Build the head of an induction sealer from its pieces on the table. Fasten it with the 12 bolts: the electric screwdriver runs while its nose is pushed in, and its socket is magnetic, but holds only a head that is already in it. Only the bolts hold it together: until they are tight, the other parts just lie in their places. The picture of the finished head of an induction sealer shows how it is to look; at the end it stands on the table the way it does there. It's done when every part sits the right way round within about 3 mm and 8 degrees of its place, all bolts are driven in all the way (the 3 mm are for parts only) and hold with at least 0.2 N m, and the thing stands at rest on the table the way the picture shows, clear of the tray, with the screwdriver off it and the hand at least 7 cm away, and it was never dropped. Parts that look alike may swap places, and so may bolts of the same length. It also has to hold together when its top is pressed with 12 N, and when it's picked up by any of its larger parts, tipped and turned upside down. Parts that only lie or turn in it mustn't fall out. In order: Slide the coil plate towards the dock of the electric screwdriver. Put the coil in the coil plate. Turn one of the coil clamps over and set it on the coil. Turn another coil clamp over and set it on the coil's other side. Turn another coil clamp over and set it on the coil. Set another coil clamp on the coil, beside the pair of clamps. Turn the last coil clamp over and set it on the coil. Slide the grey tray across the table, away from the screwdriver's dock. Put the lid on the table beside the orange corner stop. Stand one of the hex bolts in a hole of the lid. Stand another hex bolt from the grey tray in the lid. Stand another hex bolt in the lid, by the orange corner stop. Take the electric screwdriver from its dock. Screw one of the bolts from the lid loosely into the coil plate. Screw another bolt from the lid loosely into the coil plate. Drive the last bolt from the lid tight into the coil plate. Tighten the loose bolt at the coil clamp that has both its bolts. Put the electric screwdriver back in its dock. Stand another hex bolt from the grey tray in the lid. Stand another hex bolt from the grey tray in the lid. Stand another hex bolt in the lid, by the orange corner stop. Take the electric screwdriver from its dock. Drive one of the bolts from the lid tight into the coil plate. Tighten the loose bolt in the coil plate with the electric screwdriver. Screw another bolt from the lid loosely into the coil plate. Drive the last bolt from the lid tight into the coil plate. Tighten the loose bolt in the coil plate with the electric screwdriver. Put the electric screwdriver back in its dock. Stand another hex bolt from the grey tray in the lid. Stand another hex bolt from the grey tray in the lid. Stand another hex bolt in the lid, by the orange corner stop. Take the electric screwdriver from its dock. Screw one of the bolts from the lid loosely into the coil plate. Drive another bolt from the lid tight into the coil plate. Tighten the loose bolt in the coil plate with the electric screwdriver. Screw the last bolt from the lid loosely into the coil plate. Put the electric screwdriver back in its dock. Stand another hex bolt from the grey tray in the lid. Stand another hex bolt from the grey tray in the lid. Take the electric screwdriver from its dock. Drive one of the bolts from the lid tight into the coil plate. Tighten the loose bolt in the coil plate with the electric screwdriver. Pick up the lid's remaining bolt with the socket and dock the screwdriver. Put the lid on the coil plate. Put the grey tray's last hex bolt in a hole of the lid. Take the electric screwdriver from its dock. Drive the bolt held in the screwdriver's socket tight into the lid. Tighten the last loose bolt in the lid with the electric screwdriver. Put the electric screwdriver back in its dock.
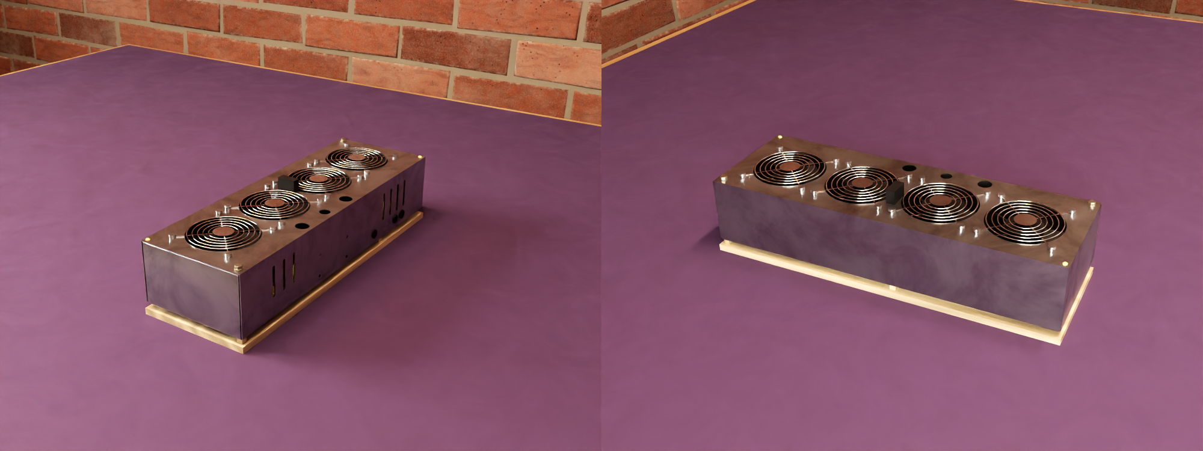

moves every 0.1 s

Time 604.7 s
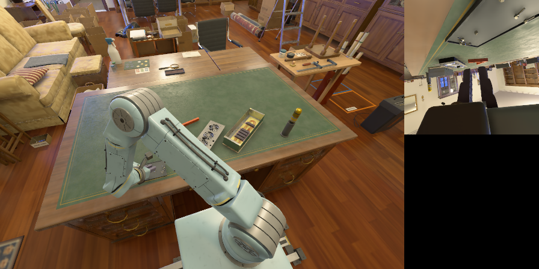C550 R441672346532567567410501543012e459568324

R494530498501497501500
R497517499500498501500
R498506499500499500500
R500501500
hold
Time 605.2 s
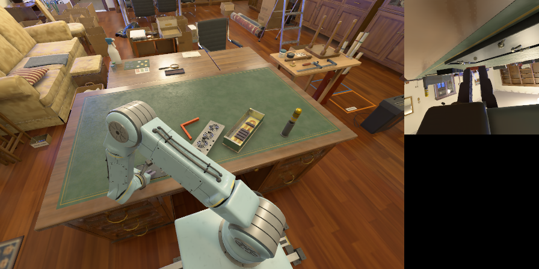C550 R439683345530566569408500539012e454575324

hold
hold
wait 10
R501502501
R501504504
R502507507500501500500
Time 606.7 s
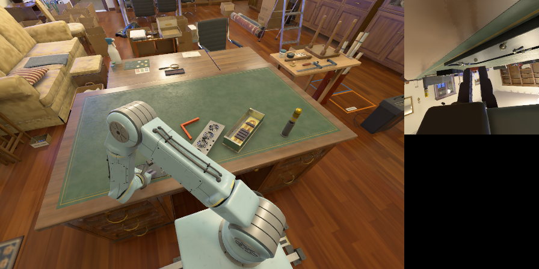C550 R439684347530566569408501539012e454576324

R502509510500502500500
R502509510
R500507507
R500504503
hold
